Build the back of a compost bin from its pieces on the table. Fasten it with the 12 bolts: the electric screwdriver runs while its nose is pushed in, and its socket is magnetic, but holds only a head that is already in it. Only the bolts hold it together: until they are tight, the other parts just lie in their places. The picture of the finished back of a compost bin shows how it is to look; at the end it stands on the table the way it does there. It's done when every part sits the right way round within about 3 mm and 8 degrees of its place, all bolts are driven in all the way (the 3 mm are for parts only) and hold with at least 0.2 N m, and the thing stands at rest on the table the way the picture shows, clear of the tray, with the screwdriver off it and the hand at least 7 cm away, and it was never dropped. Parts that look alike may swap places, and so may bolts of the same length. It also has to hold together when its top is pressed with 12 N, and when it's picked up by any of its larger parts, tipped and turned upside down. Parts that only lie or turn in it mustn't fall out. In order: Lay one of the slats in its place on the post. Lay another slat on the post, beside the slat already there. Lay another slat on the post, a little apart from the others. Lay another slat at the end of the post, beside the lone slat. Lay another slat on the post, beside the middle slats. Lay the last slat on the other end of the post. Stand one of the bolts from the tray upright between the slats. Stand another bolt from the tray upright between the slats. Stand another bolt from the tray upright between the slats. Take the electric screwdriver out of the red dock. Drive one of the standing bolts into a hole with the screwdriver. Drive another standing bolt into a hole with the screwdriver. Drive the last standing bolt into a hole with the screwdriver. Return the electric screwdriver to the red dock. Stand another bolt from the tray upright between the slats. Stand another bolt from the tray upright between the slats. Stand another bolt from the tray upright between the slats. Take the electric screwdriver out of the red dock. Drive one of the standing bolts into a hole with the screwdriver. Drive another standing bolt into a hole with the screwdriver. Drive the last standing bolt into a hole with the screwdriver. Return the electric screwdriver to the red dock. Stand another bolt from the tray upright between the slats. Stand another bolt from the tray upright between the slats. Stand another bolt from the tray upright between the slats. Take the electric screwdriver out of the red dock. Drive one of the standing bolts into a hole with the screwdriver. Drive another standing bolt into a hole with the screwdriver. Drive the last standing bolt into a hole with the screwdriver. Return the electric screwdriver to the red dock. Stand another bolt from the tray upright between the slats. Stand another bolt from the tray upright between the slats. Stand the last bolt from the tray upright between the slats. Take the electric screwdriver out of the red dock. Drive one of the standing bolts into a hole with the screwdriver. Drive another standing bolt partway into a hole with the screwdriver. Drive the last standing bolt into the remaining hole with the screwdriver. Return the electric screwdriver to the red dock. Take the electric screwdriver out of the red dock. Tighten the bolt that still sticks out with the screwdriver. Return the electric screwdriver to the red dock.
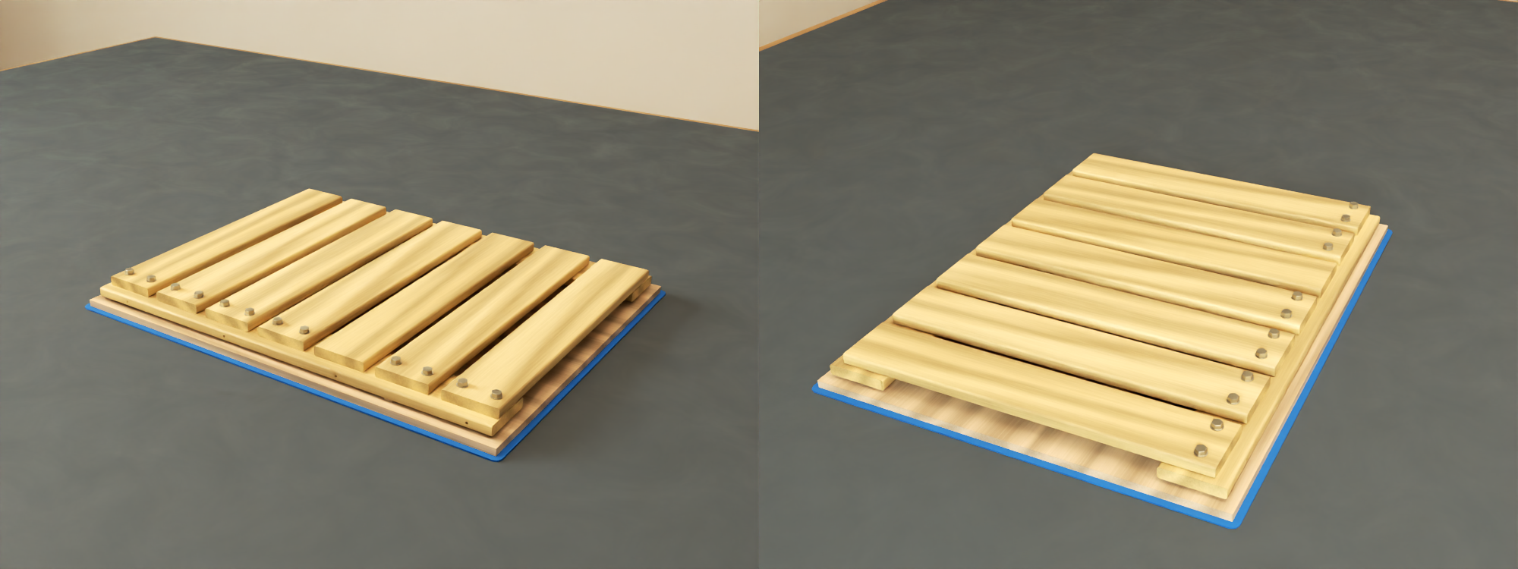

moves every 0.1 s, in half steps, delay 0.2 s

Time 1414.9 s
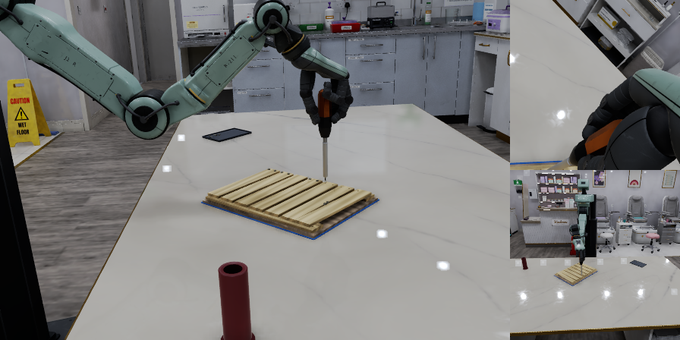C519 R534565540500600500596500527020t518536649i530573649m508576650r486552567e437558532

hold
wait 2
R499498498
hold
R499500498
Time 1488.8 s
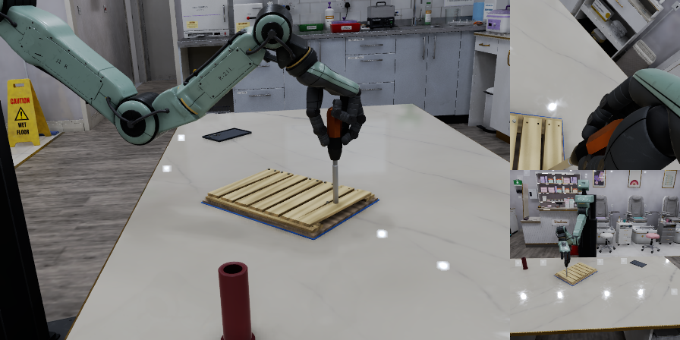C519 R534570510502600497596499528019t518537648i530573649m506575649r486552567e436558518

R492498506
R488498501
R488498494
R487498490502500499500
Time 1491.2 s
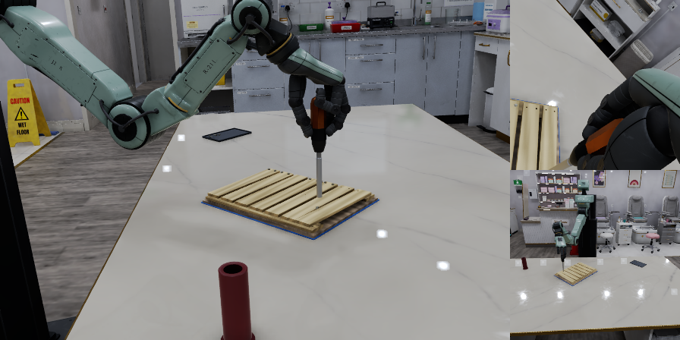C519 R526562501502600497596499528019t519536648i529573650m507576649r486552567e434558512

hold
R500498500
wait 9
Rt504538484
hold
Ri498480492
hold
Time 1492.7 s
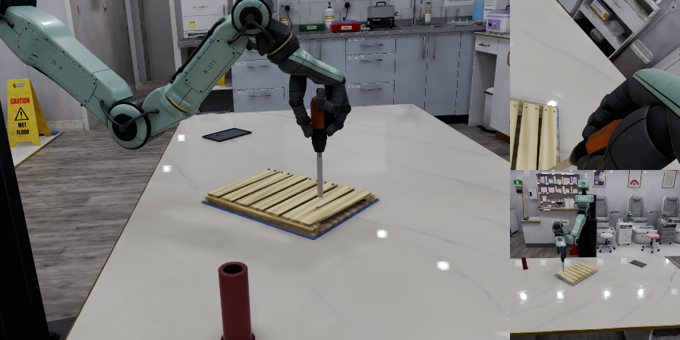C519 R526562501502600497596499528019t518536648i529573649m507576649r486552567e434558512

Rt506538484
Ri497480491
hold
Ri496480491
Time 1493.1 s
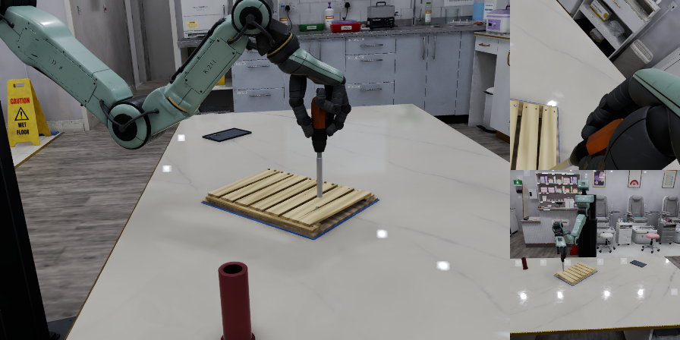C519 R526562501502600497596499528019t517537648i531572649m507576650r486552567e434558512

Rt507538484
R497502502
R494512509
R492518513i497480492
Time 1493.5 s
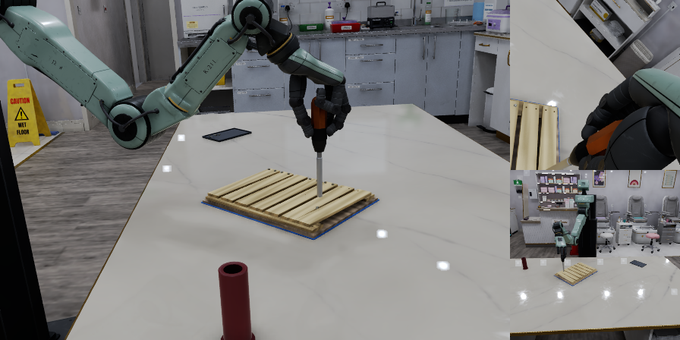C519 R526563501502600497596499528019t517536648i530572649m507576650r486552567e434558512

R491518512t508538484
R493514508
R497510502
R500508500i495479491
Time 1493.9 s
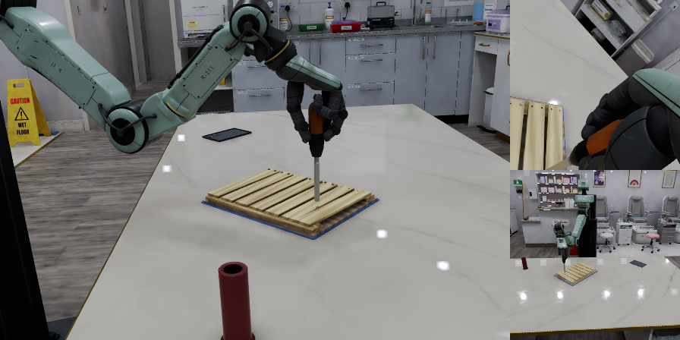C519 R524566503502600497596499528019t518536648i531572649m507576649r486552567e431562514

hold
hold
Ri498480492m500480491
hold
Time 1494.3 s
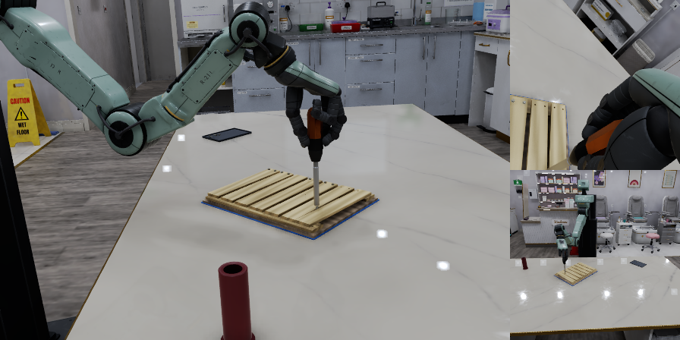C519 R524568503502600497596499528019t519536648i529573649m507576649r486552567e431562514

hold
Rt503539483i496479491
Rm499481491
R498498501
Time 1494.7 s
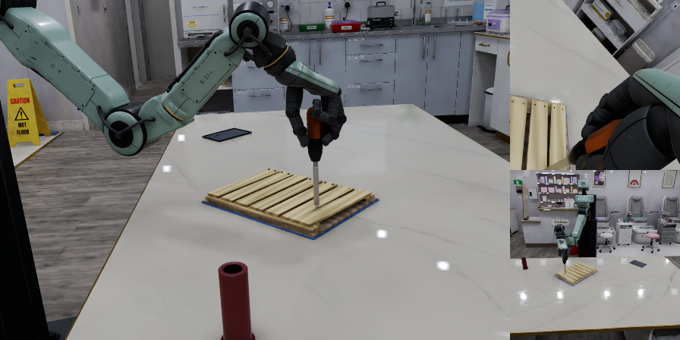C519 R524568503502600497596499528019t521536648i531573649m508576649r486552567e431562514

hold
Rt505539484i497479492m500480491
hold
R500498500
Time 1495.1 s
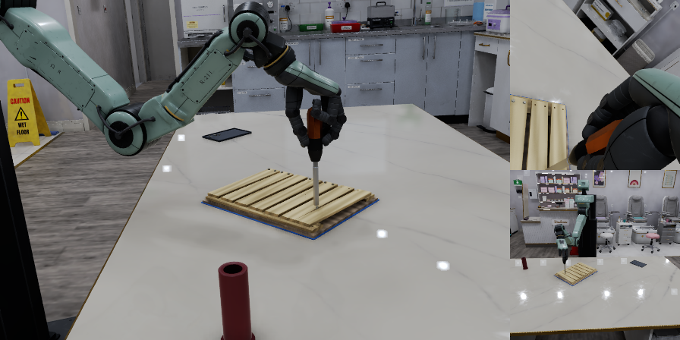C519 R524568503502600497596499528019t519536648i530573649m507576650r486552567e431562514

Rm499480491
hold
hold
hold
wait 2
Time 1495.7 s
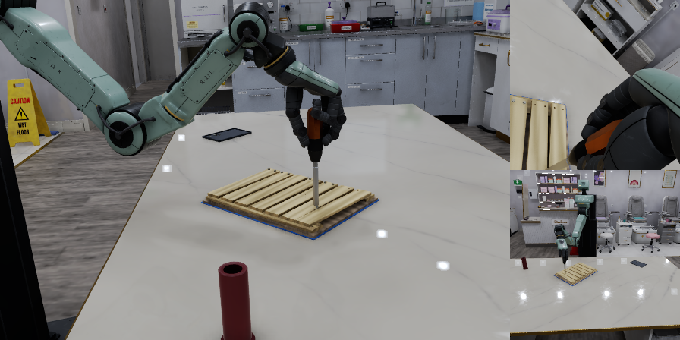C519 R524568503502600497596499528020t519536648i530573649m508576650r486552567e431562514

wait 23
R502498499
R502498496
hold
R500498497
R500498497
hold
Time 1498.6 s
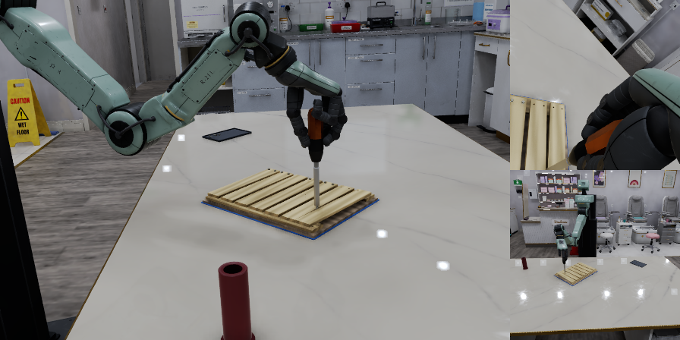C519 R525568503502600497596499528020t519536648i530573649m508576650r486552567e431562514

Rm499480490
hold
hold
R500498500i497480492
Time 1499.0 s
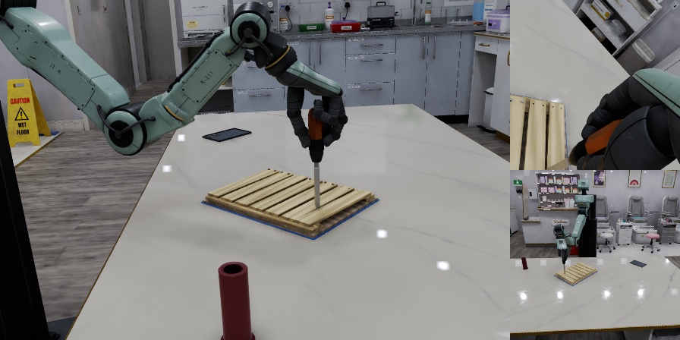C519 R525568502502600497596499528020t519536648i530573649m508576650r486552567e431562514

hold
hold
Ri496480491
Rt506539483
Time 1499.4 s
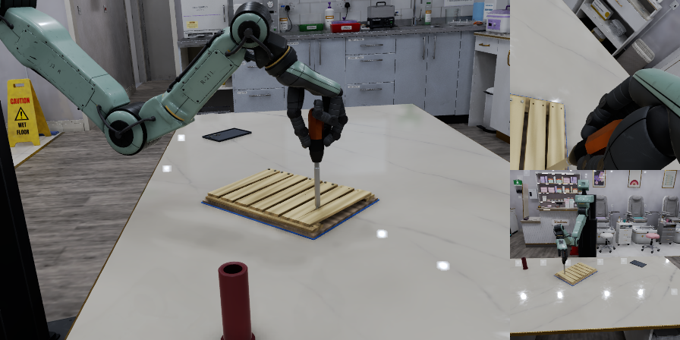C519 R525568502502600497596499528019t519536648i531572649m508576650r486552567e431562514

hold
Ri496480492
hold
hold
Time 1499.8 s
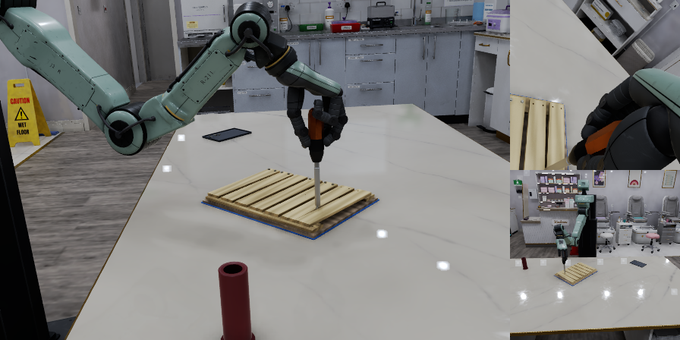C519 R525568502502600497596499528019t519536648i531572649m508576650r486552567e431562514

hold
hold
hold
hold
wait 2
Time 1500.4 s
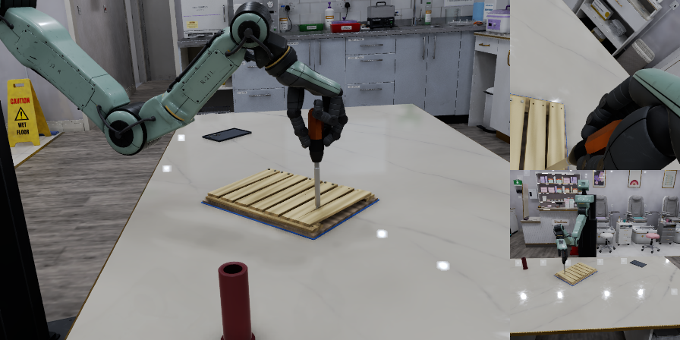C519 R525568502502600497596499528019t520536648i531572649m508576650r486552567e431562514

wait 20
R500502500
R500508500
R498508501e500512500
hold
Ri496480492
hold
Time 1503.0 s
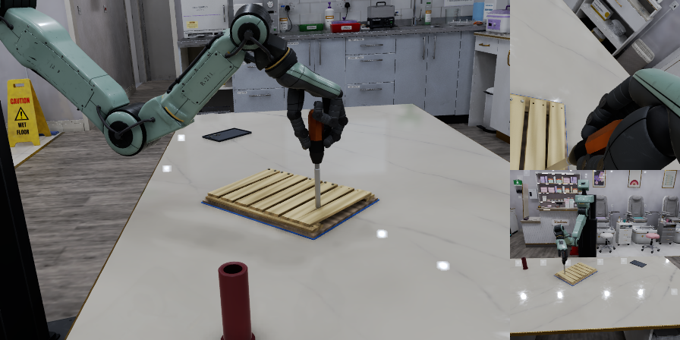C519 R525569502502600497596499528019t520536648i531572649m508576649r486552567e431563514

hold
hold
hold
hold
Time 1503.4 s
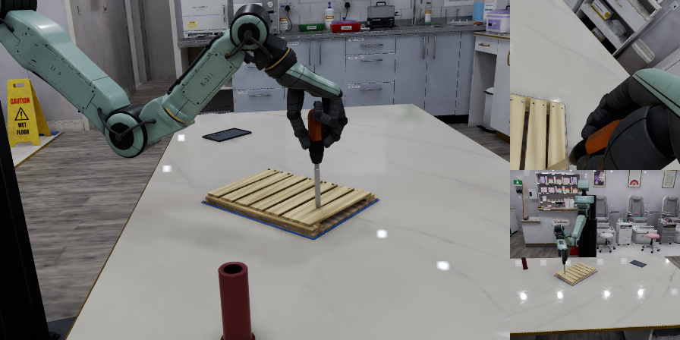C519 R525569502502600497596499528019t520536648i530573649m508576649r486552567e431563514

hold
hold
R500506500
hold
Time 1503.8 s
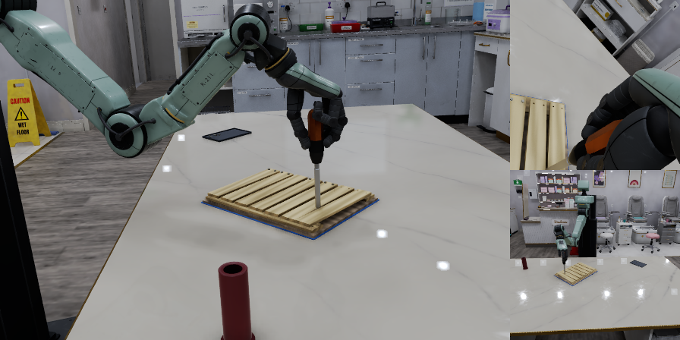C519 R525569502502600497596499528019t520536648i530573649m508576649r486552567e431563514

R500508500
hold
R499508498
hold
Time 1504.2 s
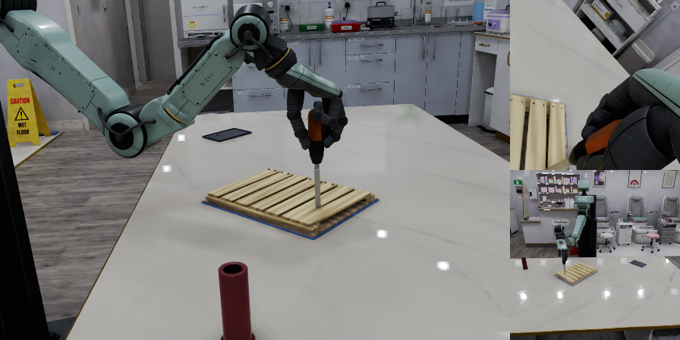C519 R525569502502600497596499528019t520536648i530573649m508576649r486552567e431563514

R500508500
R500510500
hold
Rm499480491
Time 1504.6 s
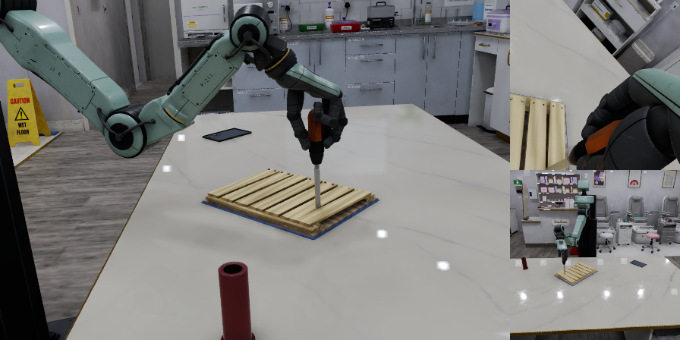C519 R525569502502600497596499528019t520536648i530573649m508576649r486552567e431563514

hold
hold
hold
R500506500
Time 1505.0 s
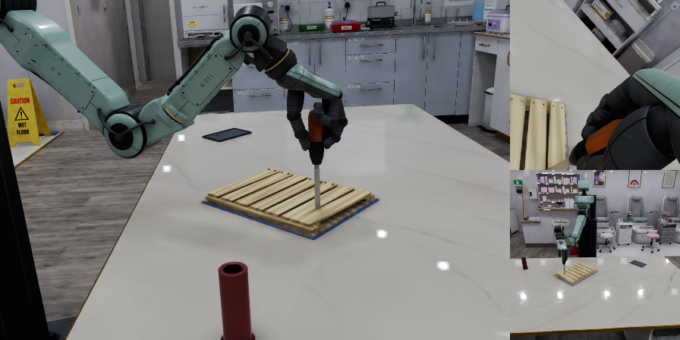C519 R525570502502600497596499528019t520536648i530573649m508576650r486552567e431563514

R500504500
R500498500
R502494503
R505494506i497480492
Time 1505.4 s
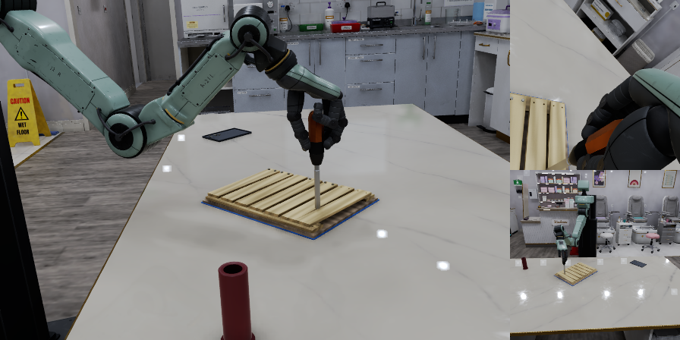C519 R525570502502600497596499528019t520536648i530573649m508576650r486552567e431563514

R506492508
R505486506
R504478505
R501472502
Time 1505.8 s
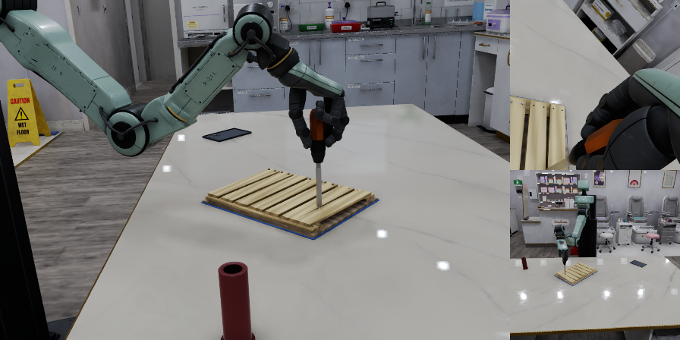C519 R526568504502600497596499528019t520536648i532573649m509576650r486552567e432562514

R504472499
R512476496
R514482495
R508488497
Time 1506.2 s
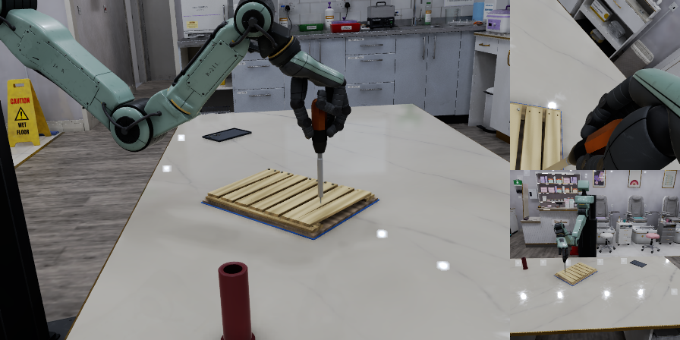C519 R528563504502600497596499528019t520536648i532573649m509576650r486552567e435559514

hold
hold
hold
hold
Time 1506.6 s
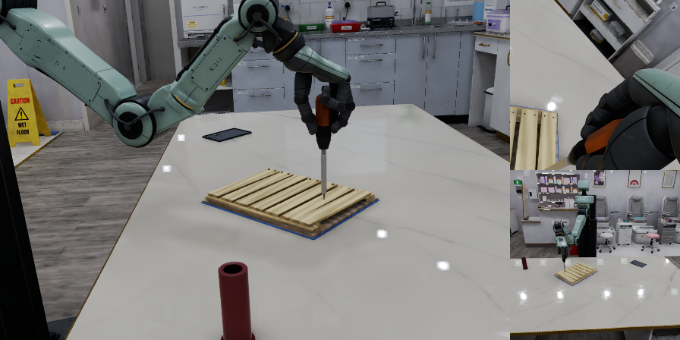C519 R529562503502600497596499528019t520536648i532573649m509576650r486552567e436557513

hold
hold
R500498500
hold
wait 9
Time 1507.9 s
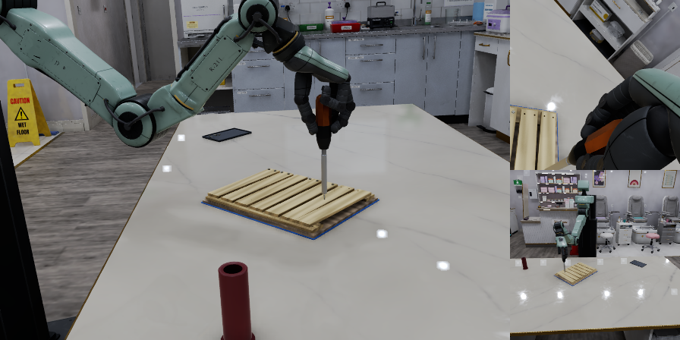C519 R529562503502600497596499528019t520536648i532573649m509576650r486552567e436557513

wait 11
R504498509
R510498523
R519498541
R528498559
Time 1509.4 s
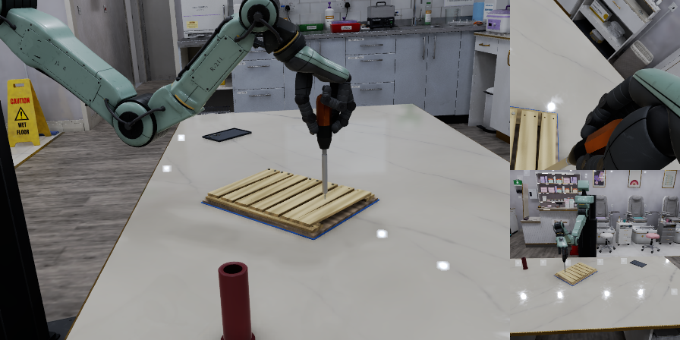C519 R530562505502600497596499528019t520536648i532573649m509576650r486552567e437557514

R532498566
R534500567
R534500567
R533500563
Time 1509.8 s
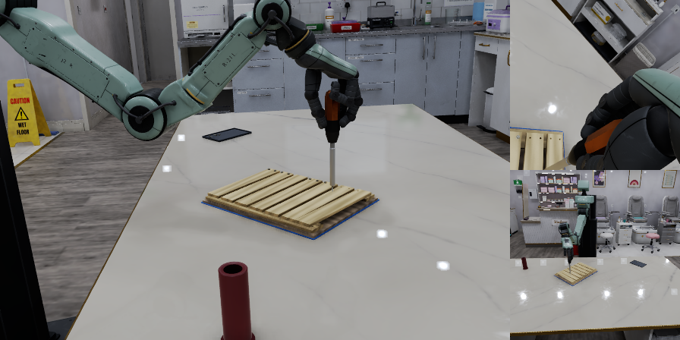C519 R537562519501600497596500528019t520536648i532573649m509576650r486552567e440555522

R524498552
R516498538
R509500521
hold
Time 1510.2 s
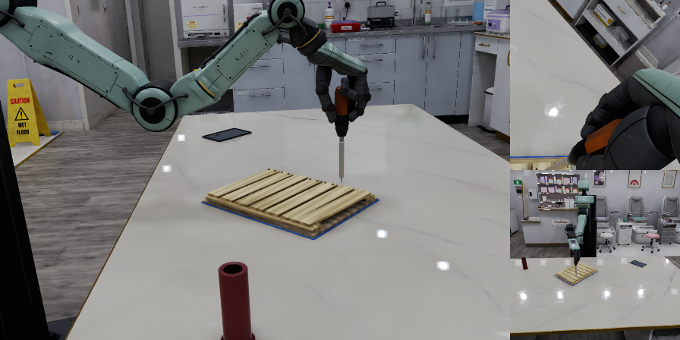C519 R543563531501600497596500528019t520536648i532573649m509576650r486552567e443553528

hold
hold
hold
hold
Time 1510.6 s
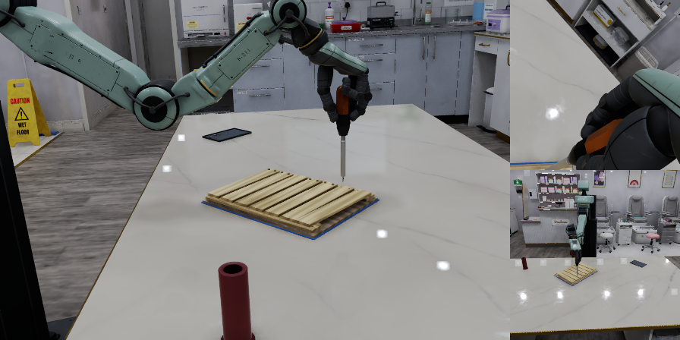C519 R543563532502600497596499528019t520536648i532573649m509576650r486552567e443553529

hold
hold
R498496501
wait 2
R500498500
hold
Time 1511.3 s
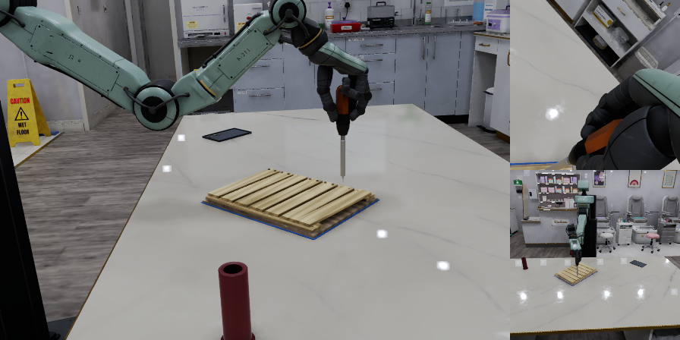C519 R543563532502600497596499528019t520536648i532573649m509576650r486552567e443553529

hold
hold
hold
hold
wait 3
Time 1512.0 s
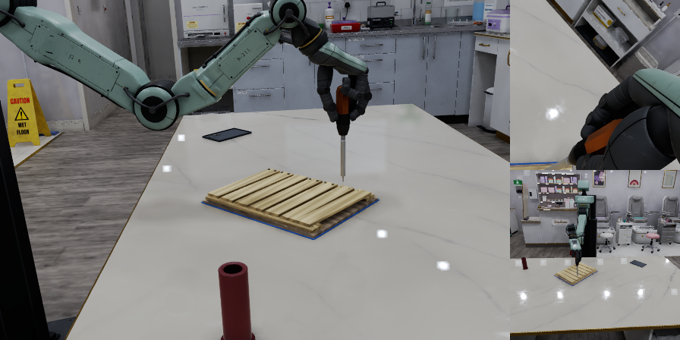C519 R543563532502600497596499528019t520536648i532573649m509576650r486552567e443553529

hold
hold
hold
hold
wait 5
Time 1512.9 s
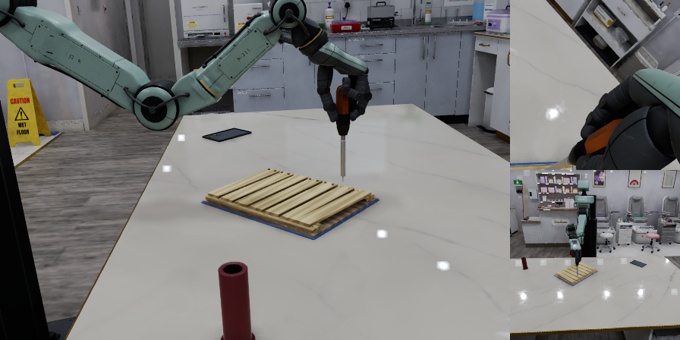C519 R543563532502600497596499528019t520536648i532573649m509576650r486552567e443553529

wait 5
R498500501
R495506504
R494508505
R497508502
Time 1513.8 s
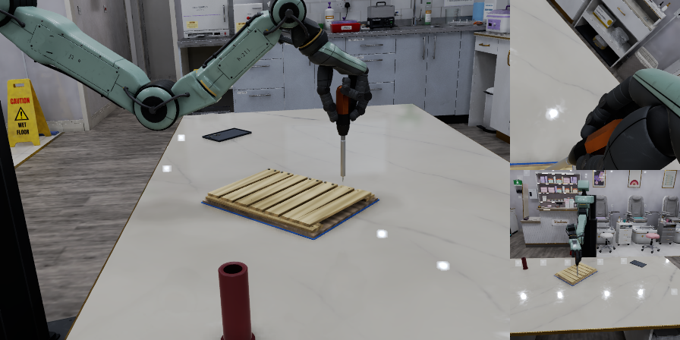C519 R543563532502600497596499528019t520536648i532573649m509576650r486552567e443553529

R498506501
R499504498
R499502498
hold
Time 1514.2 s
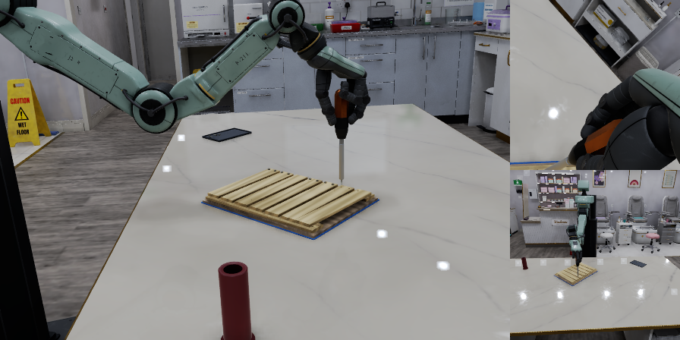C519 R542565533502600497596499528019t520536648i532573649m509576650r486552567e442555529

hold
hold
hold
R498498501
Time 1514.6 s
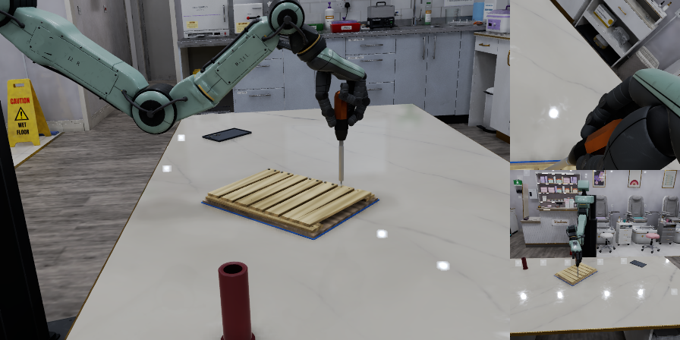C519 R542566532502600497596499528019t520536648i532573649m509576650r486552567e442555529

hold
hold
hold
hold
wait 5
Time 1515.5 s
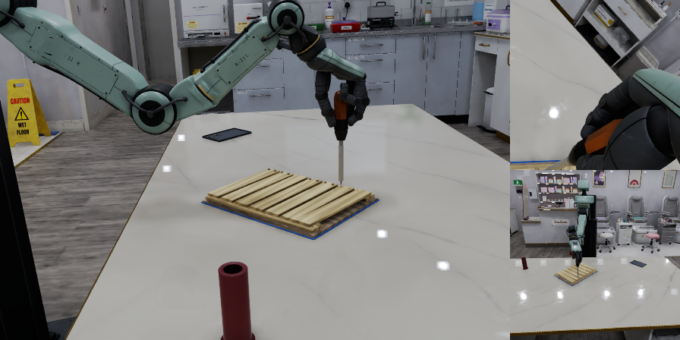C519 R542566533502600497596499528019t520536648i532573649m509576650r486552567e442555529

hold
hold
hold
hold
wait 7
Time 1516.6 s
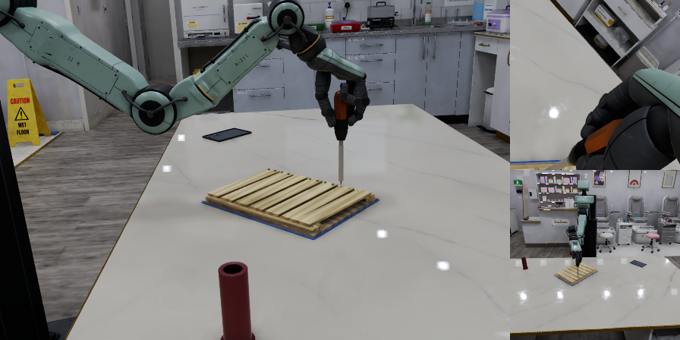C519 R542566533502600497596499528019t520536648i532573649m509576650r486552567e442555529

hold
hold
hold
hold
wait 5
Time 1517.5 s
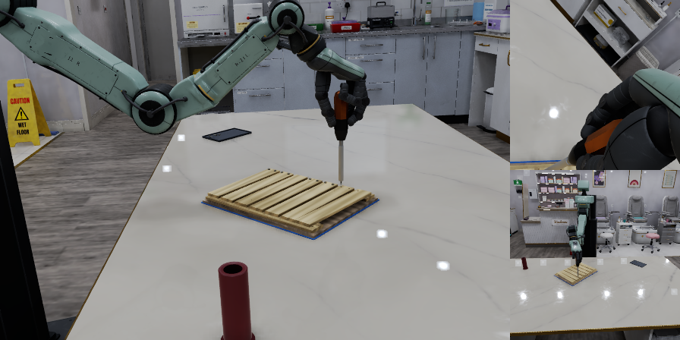C519 R542566533502600497596499528019t520536648i532573649m509576650r486552567e442555529

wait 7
Rm498480490
hold
hold
R499500498m500479490
hold
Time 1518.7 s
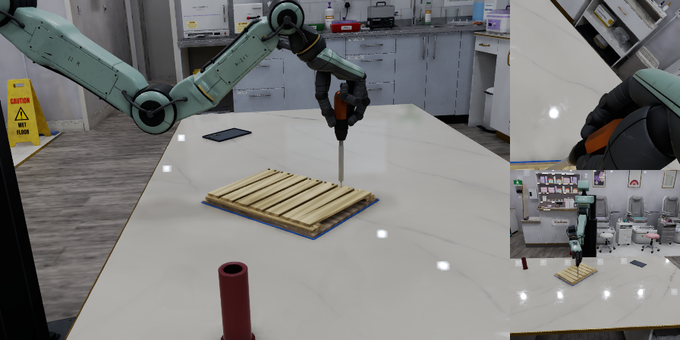C519 R542566533502600497596499528019t520536648i531573649m507576649r486552567e442555529

R500500500t504539484
Rm499480491
R498498501
hold
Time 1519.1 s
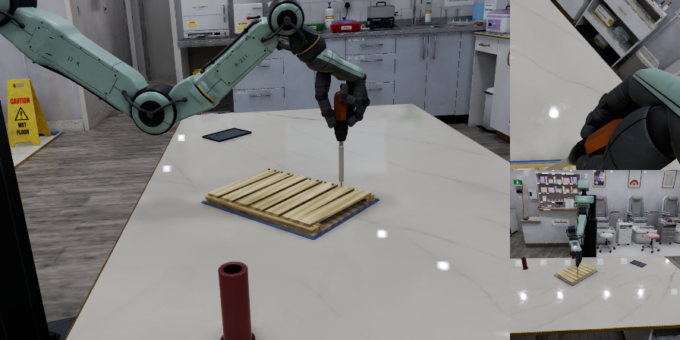C519 R542566532502600497596499528019t520536648i532573649m509576650r486552567e442555529

R497500500m498480490
R498498497
R500498497
R502498499m499479490
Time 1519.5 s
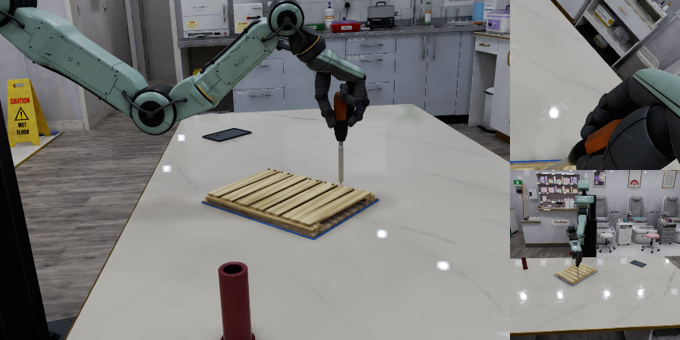C519 R542566532502600497596499528019t520536648i532572649m508576650r486552567e441555529

R503500500
R502498503
hold
R498498504
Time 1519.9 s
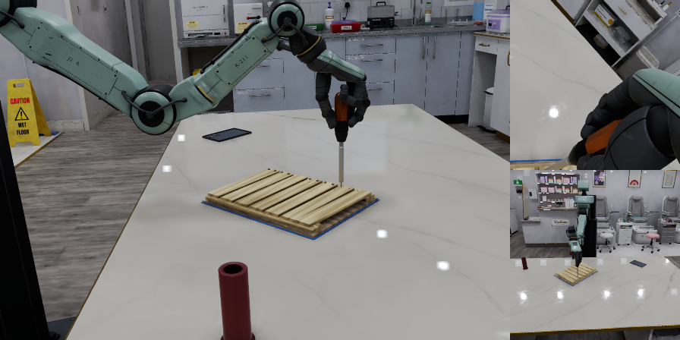C519 R542567532502600497596499528019t519536648i532572649m508576650r486552567e442555529

R496498501
hold
R498500497
R498500497
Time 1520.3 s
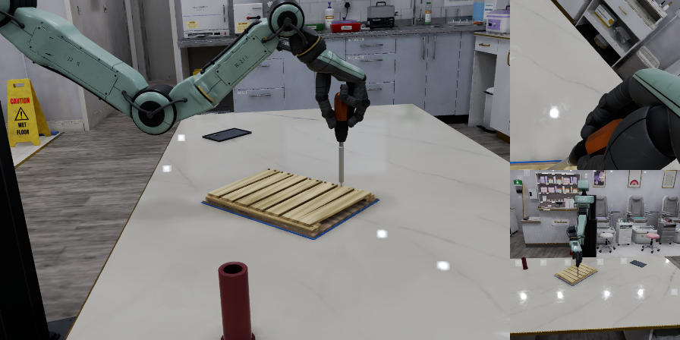C519 R542566533502600497596499528019t519536648i532572649m508576650r486552567e441555529

R500500497
R503498498
R503498500
R501498502
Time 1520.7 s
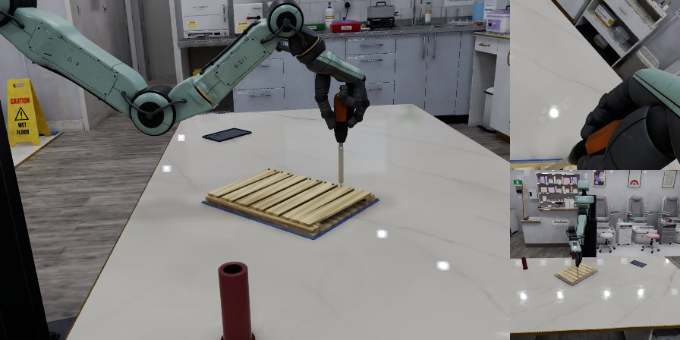C519 R542567532502600497596499528019t519536648i532572649m508576650r486552567e441555529

R501498504t506539484
R498498504
R497498502
R497498500
